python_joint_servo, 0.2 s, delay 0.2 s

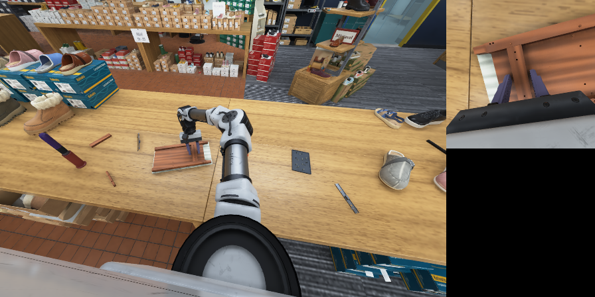R joints 1 91 -118 60 -63 85 34, 742 256 31, -33 -14 -93, -34 94 -2, 39. Torso joints 660. Base. Head 9 50. Camera 246 12 687, 64 10 -76, 16 -99 0
arm.servo_j([0.010, 1.596, -2.057, 1.054, -1.094, 1.475, 0.586])
arm.gripper.move(0.039)
torso.move(0.660)
base.move(0.000, 0.000, 0.000)
head.move(0.156, 0.871)

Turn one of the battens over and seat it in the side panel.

arm.servo_j([0.013, 1.605, -2.055, 1.063, -1.092, 1.480, 0.591])
arm.gripper.move(0.040)
